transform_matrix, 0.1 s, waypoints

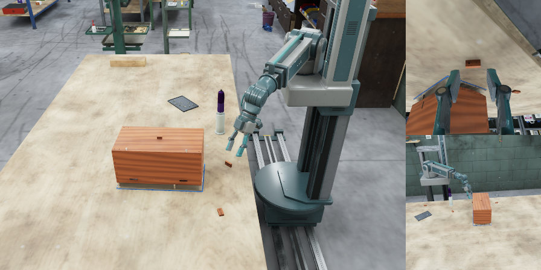R 401 473 61, 35 32 -88, -68 74 0, 42. Base. Camera 527 1648 899, 0 -84 -55, -100 0 0
matrix: -0.650 -0.675 0.348 0.401 -0.596 0.737 0.318 0.473 -0.471 -0.001 -0.882 0.061; gripper: 0.042
base: 0.000 0.000 0.000

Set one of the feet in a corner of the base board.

matrix: -0.625 -0.705 0.336 0.412 -0.622 0.710 0.331 0.482 -0.471 -0.002 -0.882 0.027
